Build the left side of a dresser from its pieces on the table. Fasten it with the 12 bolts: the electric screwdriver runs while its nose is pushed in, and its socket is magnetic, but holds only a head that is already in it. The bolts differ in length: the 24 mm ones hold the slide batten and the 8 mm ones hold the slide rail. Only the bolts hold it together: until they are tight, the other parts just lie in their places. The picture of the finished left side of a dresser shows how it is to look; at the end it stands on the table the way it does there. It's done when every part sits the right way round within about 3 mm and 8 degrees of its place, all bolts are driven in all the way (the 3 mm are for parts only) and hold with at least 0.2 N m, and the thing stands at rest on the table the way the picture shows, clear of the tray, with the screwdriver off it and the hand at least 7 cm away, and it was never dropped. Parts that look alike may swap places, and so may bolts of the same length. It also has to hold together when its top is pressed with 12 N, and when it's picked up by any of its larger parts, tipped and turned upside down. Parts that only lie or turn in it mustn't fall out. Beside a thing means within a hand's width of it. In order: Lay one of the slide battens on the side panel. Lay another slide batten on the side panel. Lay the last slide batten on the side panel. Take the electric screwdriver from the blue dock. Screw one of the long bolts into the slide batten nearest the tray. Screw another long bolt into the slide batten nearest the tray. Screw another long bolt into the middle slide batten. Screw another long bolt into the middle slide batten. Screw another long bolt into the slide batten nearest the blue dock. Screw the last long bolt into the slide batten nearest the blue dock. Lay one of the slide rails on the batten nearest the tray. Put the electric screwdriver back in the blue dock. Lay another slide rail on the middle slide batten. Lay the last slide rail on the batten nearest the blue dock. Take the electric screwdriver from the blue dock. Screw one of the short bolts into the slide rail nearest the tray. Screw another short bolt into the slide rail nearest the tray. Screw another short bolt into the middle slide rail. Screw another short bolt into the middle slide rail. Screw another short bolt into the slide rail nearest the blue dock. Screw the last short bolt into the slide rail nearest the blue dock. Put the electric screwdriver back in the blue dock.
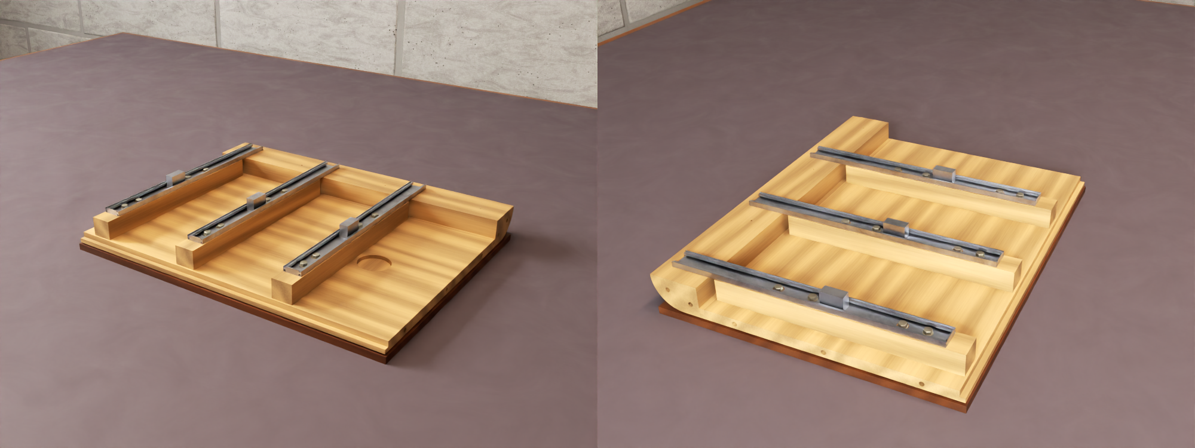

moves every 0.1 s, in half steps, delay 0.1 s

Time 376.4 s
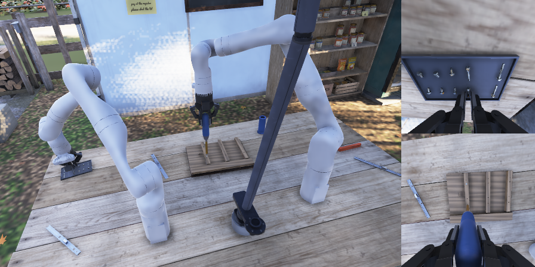C534 R497648490501600500599499512032e570547470 L324704490485592535409500460002e392575455

R500506500
R498504499
L500500500
R500500500 L500494500
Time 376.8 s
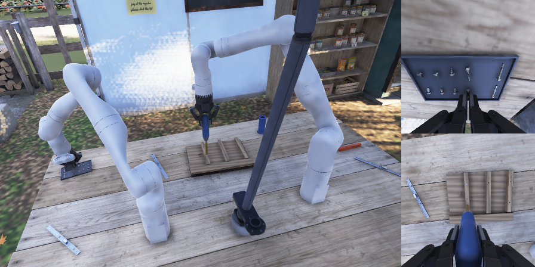C534 R497650490501600500599499512032e569548470 L324704490485593535408500460002e392575455

L500482500
R500498500 L499466502
L499460504
L499468502
